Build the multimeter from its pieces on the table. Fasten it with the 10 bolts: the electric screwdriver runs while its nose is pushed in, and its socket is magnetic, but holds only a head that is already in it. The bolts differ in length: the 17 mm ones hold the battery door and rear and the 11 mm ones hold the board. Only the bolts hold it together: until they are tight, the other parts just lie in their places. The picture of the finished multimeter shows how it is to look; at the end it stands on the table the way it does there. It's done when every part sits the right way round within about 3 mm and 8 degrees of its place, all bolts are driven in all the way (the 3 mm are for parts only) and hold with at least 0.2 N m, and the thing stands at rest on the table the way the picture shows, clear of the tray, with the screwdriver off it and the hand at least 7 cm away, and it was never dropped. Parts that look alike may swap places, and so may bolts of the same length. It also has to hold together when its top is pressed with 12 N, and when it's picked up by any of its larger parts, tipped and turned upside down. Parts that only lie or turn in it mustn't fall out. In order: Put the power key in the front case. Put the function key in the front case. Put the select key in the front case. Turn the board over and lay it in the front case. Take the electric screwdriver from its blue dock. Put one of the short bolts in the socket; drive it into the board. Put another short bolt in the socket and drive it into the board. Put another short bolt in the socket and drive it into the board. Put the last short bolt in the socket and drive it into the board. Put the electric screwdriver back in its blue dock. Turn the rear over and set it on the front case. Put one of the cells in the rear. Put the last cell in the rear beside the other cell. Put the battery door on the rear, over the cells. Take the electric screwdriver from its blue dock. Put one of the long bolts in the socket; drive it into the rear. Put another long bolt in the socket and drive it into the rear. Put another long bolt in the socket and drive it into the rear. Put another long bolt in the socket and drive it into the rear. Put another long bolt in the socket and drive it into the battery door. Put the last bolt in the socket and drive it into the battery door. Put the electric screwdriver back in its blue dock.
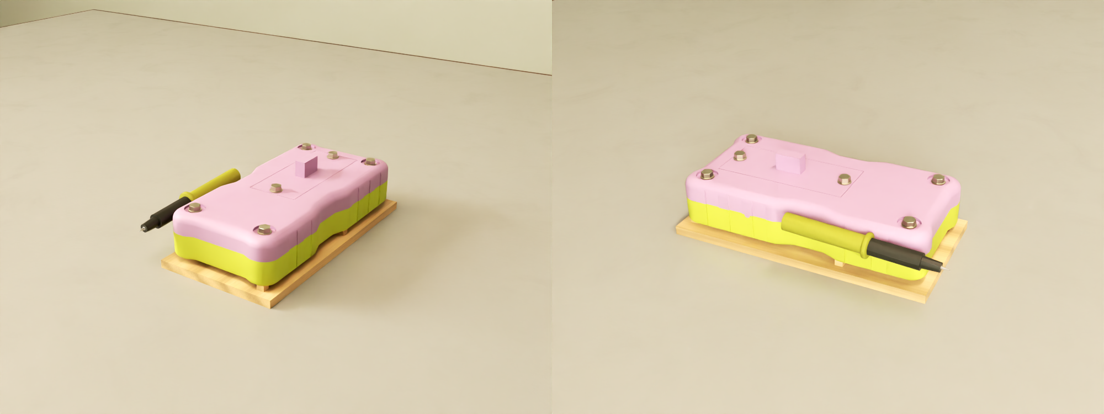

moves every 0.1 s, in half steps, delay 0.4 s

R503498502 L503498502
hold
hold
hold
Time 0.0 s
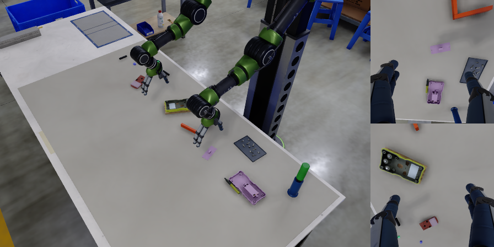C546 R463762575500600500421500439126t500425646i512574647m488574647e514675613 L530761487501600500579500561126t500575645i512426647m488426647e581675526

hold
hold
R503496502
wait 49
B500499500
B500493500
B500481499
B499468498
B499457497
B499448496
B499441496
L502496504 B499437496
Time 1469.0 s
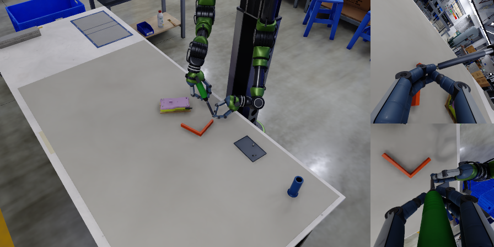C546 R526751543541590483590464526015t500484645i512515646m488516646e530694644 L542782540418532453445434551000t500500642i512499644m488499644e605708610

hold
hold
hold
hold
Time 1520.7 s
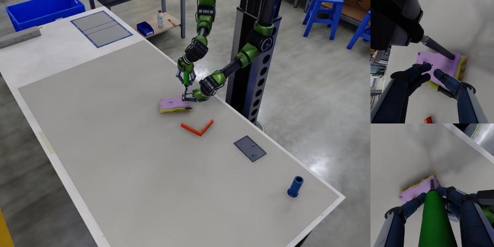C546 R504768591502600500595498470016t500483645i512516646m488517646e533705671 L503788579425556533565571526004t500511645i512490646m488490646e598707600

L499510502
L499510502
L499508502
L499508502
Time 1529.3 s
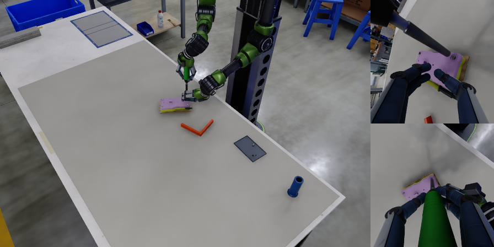C546 R504759591502600500595498470016t500483646i512516646m488517646e533705671 L504787578423557529564570531007t500512646i512489646m488489646e601707602

R534474428488484483500 L573502453516428480500
R538470413486482479500 L571504454518428481500
R541468405486482476500 L571506454518428481500
R545468401484482475500 L573506453516428482500
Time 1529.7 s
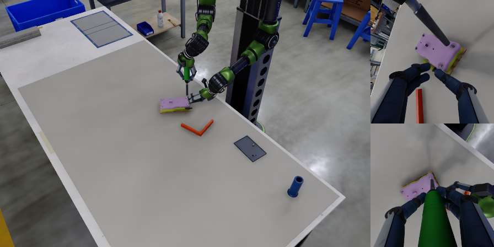C546 R506758588505600498596495472016t500483646i512516646m488517646e533704668 L515786570424564505555561557008t500513646i512488646m488488646e610707609

R543470399483482476500t500511496 L571504451516428482500
R542470398483480476500 L571502451518428484500
R538470400484482478500 L568502452520428485500
R536468402484482478500 L568502452520428485500
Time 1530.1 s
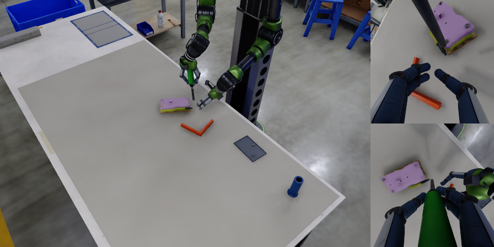C546 R512754572518598492597481483016t500483646i512516646m488517646e531701657 L527787561435574481530548582008t500513646i512488646m488488646e615706616

R531472418486486482500 L567500451521428486500
R521480440488488486500t500510496 L568500452521428486500
R512488469 L567502453523428487500
R506492489 L565504452521428489500
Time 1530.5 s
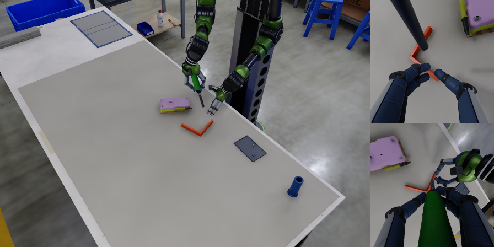C546 R520749554532594486594467496016t500483646i512516646m488517646e530694645 L540788552455582466496537593008t500513646i512488646m488488646e615705619

Rm500490496 L564504454523428490500
R500496503498500499500 L565504457523428490500
L562502457525428491500
L560500456525428491500
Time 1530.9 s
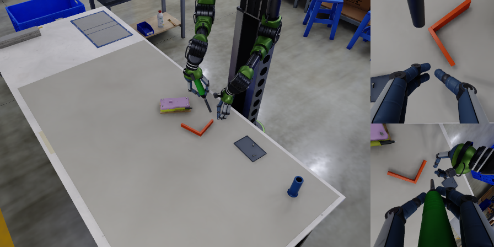C546 R524746543541590483591460505016t500483646i512516646m488517646e529691639 L552789543478590463459526587008t500513646i512488646m488488646e612706619

L560500453523428493500
L561502451525428494500
L562504450527430495500
L562508450529430495500
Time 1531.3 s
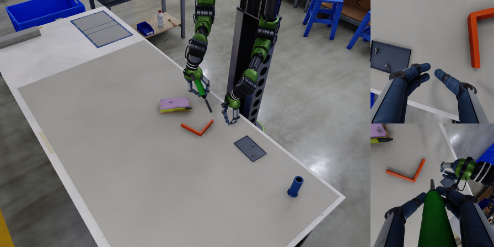C546 R524746543541590483591459505016t500483646i512516646m488517646e529691639 L564790535498596471426518565008t500513646i512488646m488488646e608706615

L561506451529430495500
L560504453531430496500
L557502456530436498500
L552504459528442499500
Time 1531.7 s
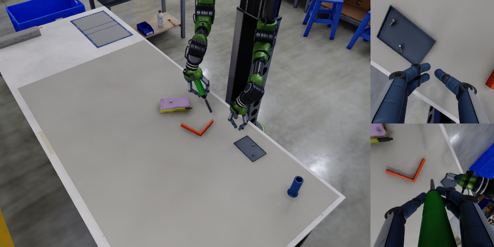C546 R524746543541589483591459505016t500483646i512516646m488517646e529691639 L575791526510599489406513530008t500513646i512488646m488488646e604707606

L541508471521454499500
L528512481514470498500
L515510491507484498500
hold
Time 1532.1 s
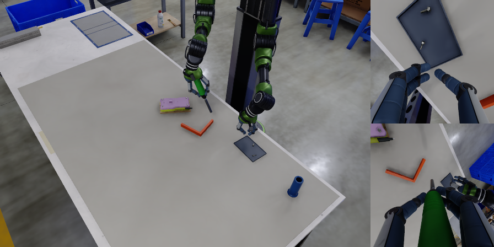C546 R524746543541589483591459505016t500483646i512516646m488517646e529691639 L585792518512599512401513492008t500513646i512488646m488488646e603706592

L502500501
hold
hold
hold
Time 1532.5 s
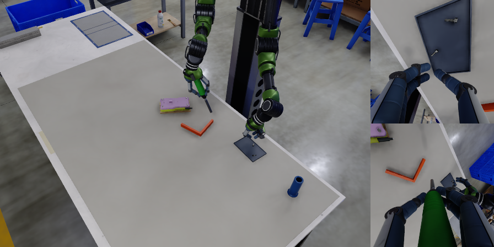C546 R524746543541590483591459505016t500483646i512516646m488517646e529691639 L590794515509597523404515476008t500513646i512488646m488488646e604705586

hold
hold
Rm500490497
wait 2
Rt500511496
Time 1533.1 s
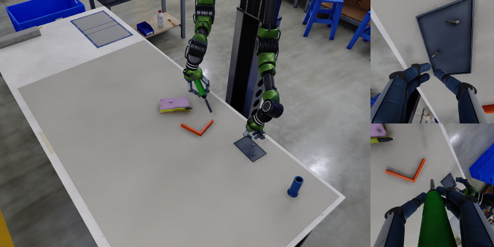C546 R524746543541589483591459505016t500483646i512516646m488517646e529691639 L590794515509597523404515476008t500513646i512488646m488488646e604705587

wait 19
L501504498499498502500
L502510491499496502500
L505522484499494502500
L507530478500492500500
L508532481
L505524487500496500500
L504512495
hold
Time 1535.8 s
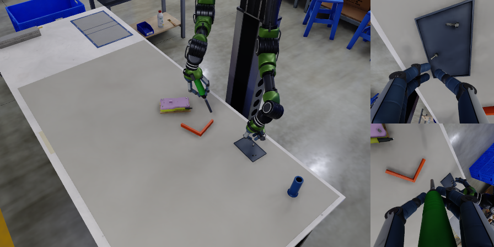C546 R524746543541589483591459505016t500483646i512516646m488517646e529691639 L590797513508597523405514473008t500513646i512488646m488488646e604705582

L500498503
hold
hold
hold
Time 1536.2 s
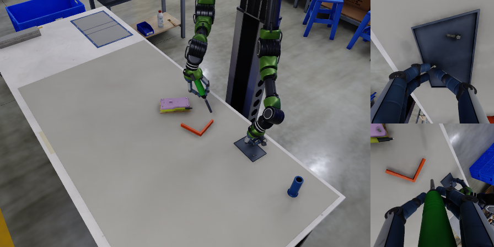C546 R524746543541590483591459505016t500483646i512516646m488517646e529691639 L591801510507597523405514471008t500513646i512488646m488488646e604703578

hold
L500498503
L500500503
L500502503
L500504503
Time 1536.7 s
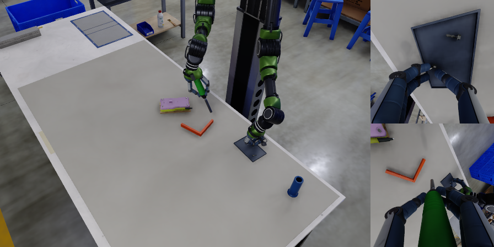C546 R524746543541589483591459505016t500483646i512516646m488517646e529691639 L591801510507597523405514471008t500513646i512488646m488488646e604703578

L500504503
L499504504
L500498503
hold
hold
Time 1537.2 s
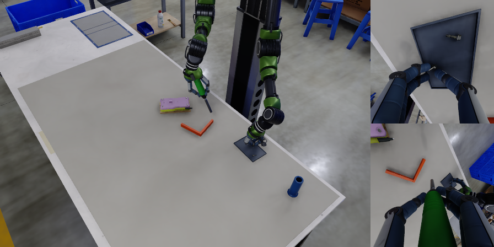C546 R524746543541589483591459505016t500483646i512516646m488517646e529691639 L591802510507597523405514471008t500513646i512488646m488488646e604703578

hold
hold
Lt500501500
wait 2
L501498506
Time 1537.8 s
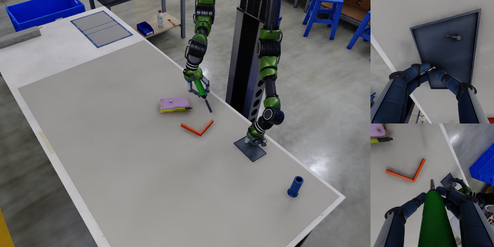C546 R524746543541589483591459505016t500483646i512516646m488517646e529691639 L591802510507597523405514471008t500513645i512488646m488488646e604703578

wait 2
Lt500497500i500504500m500504500
Lt500496500i500505500m500505500
Lt500495500i500505500
L500498503t500495500i500505500m500505500
Lt500495500i500504500
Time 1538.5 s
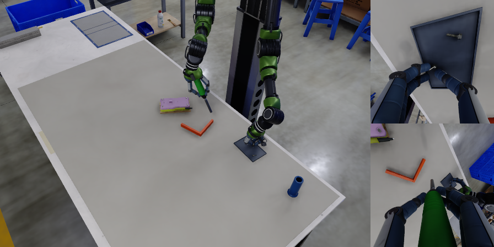C546 R524746543541589483591459505016t500483646i512516646m488517646e529691639 L591802510507597523405514471007t500513645i512489647m488489646e604703578

L500500503t500496499i500503499m500503499
Lt500491496i500508497m500508497
Lt500486492i500512494m500512494
L500500503t500486492i500512494m500512494
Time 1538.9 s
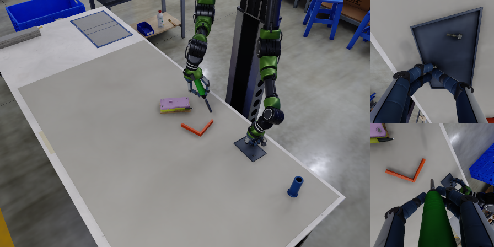C546 R524746543541589483591459505016t500483646i512516646m488517646e529691639 L591802510507597523405514471000t500507645i512494647m488495647e604703578

Li500511495m500511495
Lt500489494
hold
hold
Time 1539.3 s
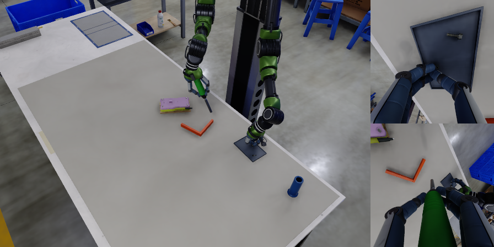C546 R524746543541589483591459505016t500483646i512516646m488517646e529691639 L591802511507597523405514471000t500502643i512499645m488497645e604703578

hold
hold
hold
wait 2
L500498503t500481489i500515492m500517491
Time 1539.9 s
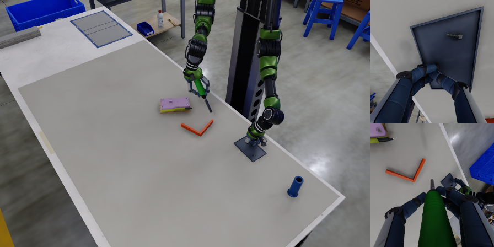C546 R524746543541589483591459505016t500483646i512516646m488517646e529691639 L591803511507597523405514471000t500502643i512499645m488498646e604703578

L500496503t500477484i500519489m500521488
L500492503t500477484
L500490503
L500490503
L500490503m500518489
L500492503
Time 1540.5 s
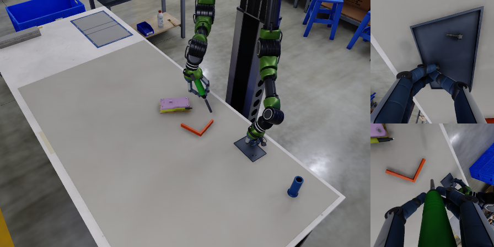C546 R524746543541589483591459505016t500483646i512516646m488517646e529691639 L591802511507597523405514471000t500501643i512500645m488500645e604704579

L500492503
hold
hold
hold
